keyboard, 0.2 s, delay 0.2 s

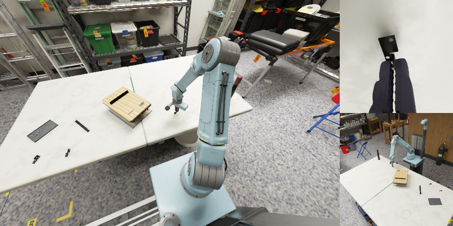R 51 639 540, 0 100 1, -81 -1 58, 4. Base. Camera 676, 0 78 62, 100 0 0

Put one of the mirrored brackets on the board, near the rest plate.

> a6 r15 w1 e3 x4
